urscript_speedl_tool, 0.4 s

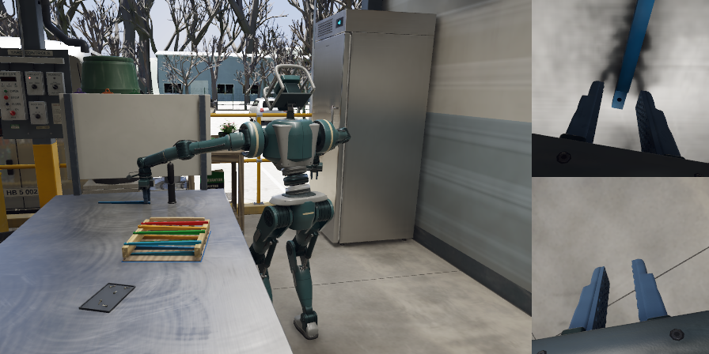R 352 618 2688, 7 90 43, 99 -1 -12, 24. L -640 604 2029, 1 100 0, 0 0 100, 33. Base. Camera 1387, 0 22 97, 100 -1 0

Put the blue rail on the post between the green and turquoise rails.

speedl(in_tool([0.000, 0.000, 0.000, 0.00, 0.00, 0.00]), a=5) # right
rq_move(200) # right
speedl(in_tool([0.001, 0.003, 0.017, 0.00, -0.01, 0.00]), a=5) # left
rq_move(185) # left
set_base([0.000, 0.000, 0.000])
